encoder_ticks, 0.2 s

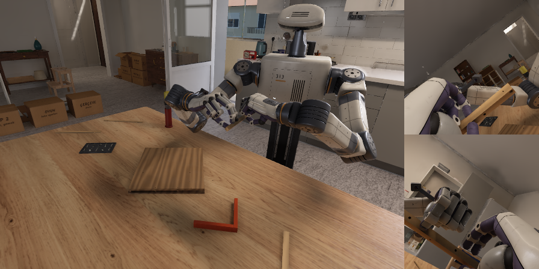R joints 44 30 -13 93 106 -63 -42, 597 -114 296, 22 77 -60, 24 55 80, 22, tips 15 28 124, 24 65 125, 6 65 126, -10 40 66, -21 39 59. L joints 60 8 -35 77 113 -78 -52, 521 -92 290, -23 -67 -71, 18 68 -71, 0, tips 18 -36 106, 19 -57 106, 6 -45 63, -10 -43 56, -22 -41 51. Torso joints 604. Base. Camera 1224 88 564, -82 -38 -43, -43 90 1
2545,2384,1895,3105,3256,1331,1570,22,15,28,124,24,65,125,6,65,126,-10,40,66,-21,39,59,2736,2144,1654,2919,3335,1162,1462,0,18,-36,106,19,-57,106,6,-45,63,-10,-43,56,-22,-41,51,604,0,0,2048

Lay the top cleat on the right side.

2545,2382,1893,3105,3254,1333,1570,22,15,28,124,24,65,125,6,66,126,-10,40,65,-21,39,59,2736,2144,1654,2920,3335,1162,1462,0,18,-44,102,20,-48,101,6,-45,63,-10,-43,56,-21,-41,51,604,0,0,2048
